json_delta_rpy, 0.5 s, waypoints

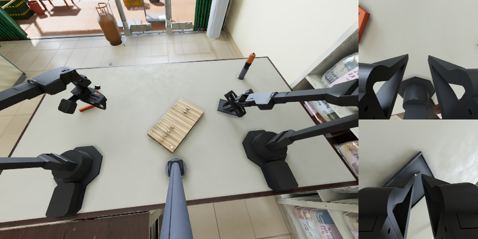R 326 -330 28, 46 19 -87, 72 50 49, 11. L 302 342 149, 1 0 -100, -48 -88 -1, 34. Head -6 60. Camera -94 -7 652, 50 -5 -87, -10 -100 0

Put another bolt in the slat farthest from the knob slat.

{"right": {"position": {"x": -1.2, "y": -0.7, "z": 1.4}, "rotation": {"roll": 13.3, "pitch": 10.2, "yaw": -26.4}}, "left": {"position": {"x": 0.0, "y": 0.0, "z": -0.2}, "rotation": {"roll": 0.0, "pitch": 0.0, "yaw": -0.1}}}
